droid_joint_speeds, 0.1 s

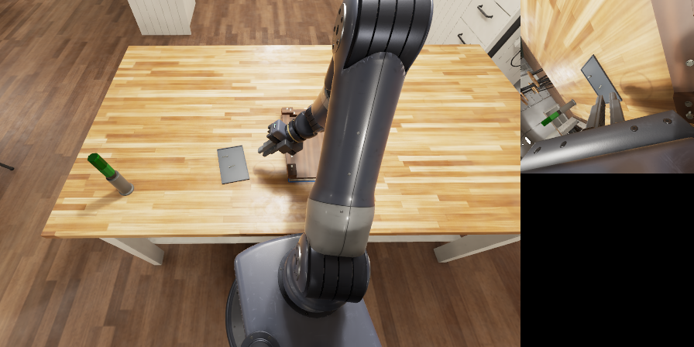R joints 18 43 105 58 52 -43, 460 26 844, 18 64 -74, -28 -69 -67, 11. Torso joints 471. Base. Camera 7 138 1480, 50 -11 -86, -22 -98 0

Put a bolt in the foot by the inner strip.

[-0.13, 0.13, -0.16, 0.17, 0.11, 1.39, 0.90, 0.000, 0.000, 0.000, 0.00]
